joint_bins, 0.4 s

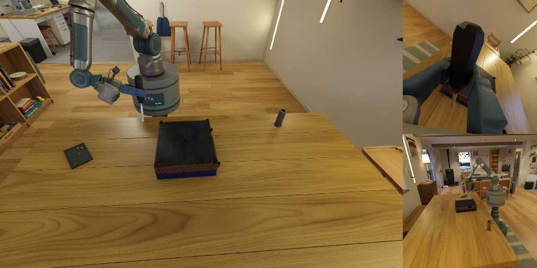R joints 26 37 117 55 85 3, 444 23 1032, -7 94 -34, 93 19 32, 31. Torso joints 208. Base. Camera 1224 226 1467, -74 7 -67, 7 100 2

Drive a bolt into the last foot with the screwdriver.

106 124 142 160 118 176 1 128 128 128 128
